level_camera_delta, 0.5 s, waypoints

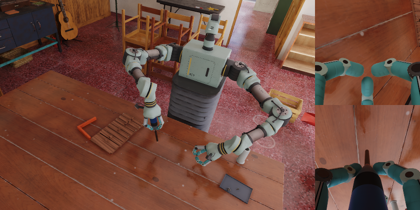R 49 809 792, 20 98 -4, 83 -15 53, 21, tips 0 -19 146, 17 8 146, -17 8 146. L 282 932 708, -70 68 21, -67 -73 15, 14, tips 0 15 132, 13 -7 133, -13 -8 132. Base. Camera 997, 5 64 77, 100 -8 0

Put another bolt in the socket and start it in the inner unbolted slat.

R410511507496454513485t499519490i470485478m528486480 L582508437562403447501t500501500i499500500m500500500 B500500500
